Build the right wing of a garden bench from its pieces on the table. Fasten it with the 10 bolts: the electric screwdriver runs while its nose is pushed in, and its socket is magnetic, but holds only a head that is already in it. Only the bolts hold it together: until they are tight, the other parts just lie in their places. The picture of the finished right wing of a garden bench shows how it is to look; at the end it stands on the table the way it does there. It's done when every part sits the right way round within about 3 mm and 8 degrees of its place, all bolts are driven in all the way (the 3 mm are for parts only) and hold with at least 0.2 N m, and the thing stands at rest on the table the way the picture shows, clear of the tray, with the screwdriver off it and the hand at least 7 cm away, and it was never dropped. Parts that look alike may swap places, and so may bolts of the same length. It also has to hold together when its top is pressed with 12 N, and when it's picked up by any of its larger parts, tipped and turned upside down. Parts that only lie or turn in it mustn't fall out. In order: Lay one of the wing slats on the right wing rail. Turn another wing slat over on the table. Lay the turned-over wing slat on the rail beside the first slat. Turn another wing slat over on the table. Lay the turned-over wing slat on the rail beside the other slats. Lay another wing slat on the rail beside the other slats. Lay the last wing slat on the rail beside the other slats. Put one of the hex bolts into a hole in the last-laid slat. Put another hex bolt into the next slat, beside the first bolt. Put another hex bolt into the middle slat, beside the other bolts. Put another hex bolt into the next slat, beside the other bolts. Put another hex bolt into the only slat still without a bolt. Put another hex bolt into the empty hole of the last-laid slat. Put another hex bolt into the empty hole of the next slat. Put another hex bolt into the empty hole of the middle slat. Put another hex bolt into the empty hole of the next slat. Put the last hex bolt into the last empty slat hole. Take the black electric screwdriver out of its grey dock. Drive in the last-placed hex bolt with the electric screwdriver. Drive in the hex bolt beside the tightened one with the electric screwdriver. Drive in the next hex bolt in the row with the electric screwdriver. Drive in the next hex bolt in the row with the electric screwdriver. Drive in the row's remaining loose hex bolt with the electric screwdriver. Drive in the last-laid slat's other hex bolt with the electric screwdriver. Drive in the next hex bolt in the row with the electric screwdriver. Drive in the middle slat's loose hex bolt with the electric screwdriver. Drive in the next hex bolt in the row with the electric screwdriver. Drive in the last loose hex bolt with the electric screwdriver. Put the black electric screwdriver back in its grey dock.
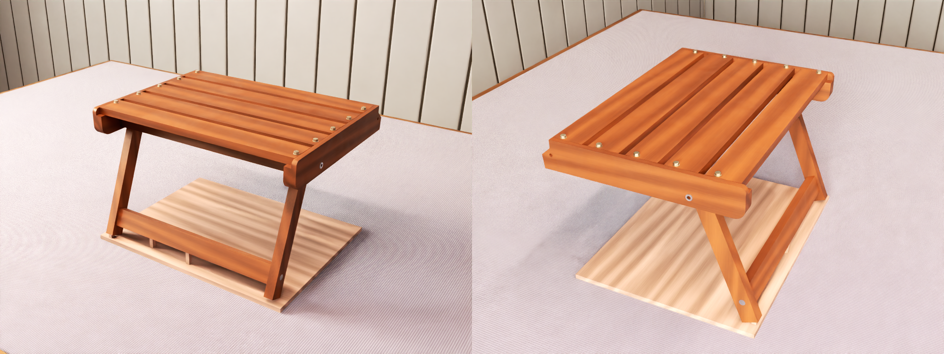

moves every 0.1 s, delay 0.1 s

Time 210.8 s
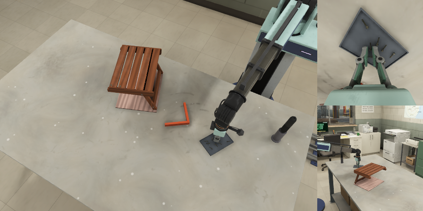C557 R573790387503600499468500405008e586728407

hold
hold
hold
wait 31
R499495500
R498488500
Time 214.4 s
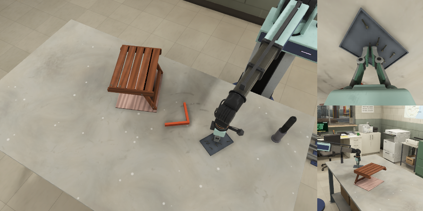C557 R573790387503600499468500405006e586728407

R491478503503502501500
R479471507507505503500
R466466512512508505500
R456466516515510506500
R450467518517512508500
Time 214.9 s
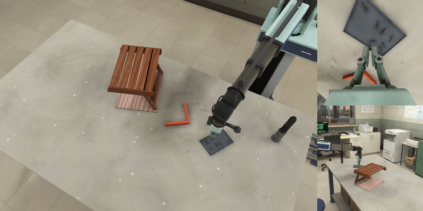C557 R564779390500600508462507408006e581719405

R448469519517513509500
R447469519517512510500
R446470518517512511500
R444469517518512511500
R444470516517512512500
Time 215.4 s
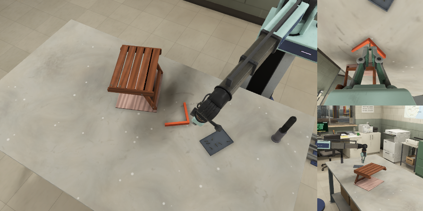C557 R541765399490593534444523421006e565710398

R444470517517511513500
R445471517516511514500
R446471518516510514500
R446471519516510515500
R446472522516509515500
